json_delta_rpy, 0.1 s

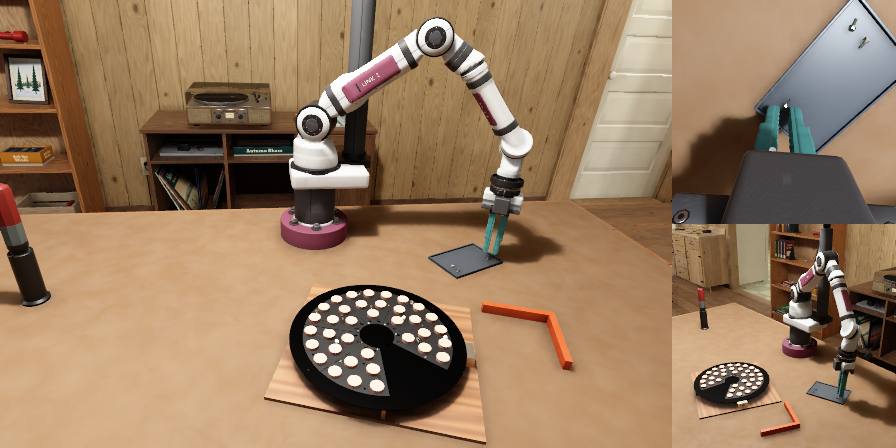R 165 398 34, 7 -4 -100, -54 -84 0, 10. Camera 951 -117 520, -88 16 -46, 16 99 4

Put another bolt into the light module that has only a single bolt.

{"arm": {"position": {"x": 0.1, "y": 0.6, "z": 0.1}, "rotation": {"roll": -0.4, "pitch": -0.4, "yaw": -5.7}}}
